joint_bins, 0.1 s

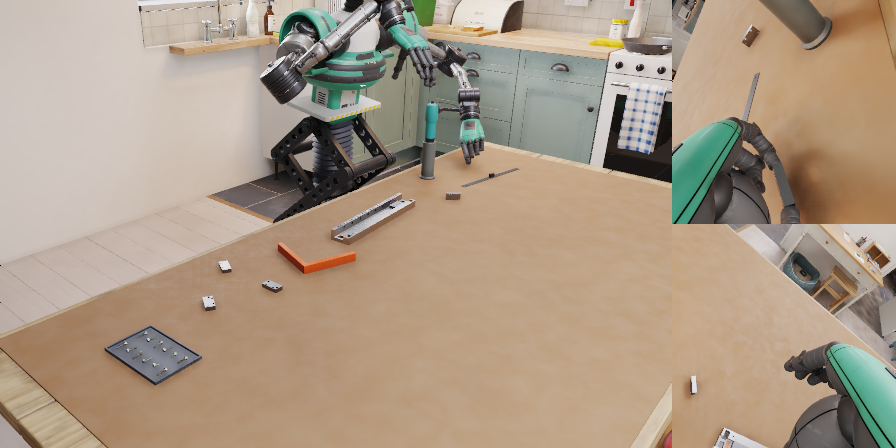R joints 70 58 -30 128 -113 106 -130, 446 -221 337, 0 0 -100, 100 0 0, 96, tips 15 -12 123, 21 106 124, 4 106 125, -13 107 122, -28 104 102. L joints 34 64 -53 122 53 -45 -12, 422 159 9, 16 9 -98, -49 87 0, 22, tips 17 -21 106, 17 -71 108, 6 -45 63, -10 -42 56, -22 -42 51. Torso joints 230. Base. Camera 1394 -1600 658, -60 69 -41, 75 66 1

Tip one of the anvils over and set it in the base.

128 128 128 128 128 128 128 255 128 128 128 128 128 128 128 128 128 128 128 128 128 128 128 120 129 129 133 101 131 139 18 128 128 128 128 128 128 128 128 128 128 128 128 128 128 128 128 128 128 128
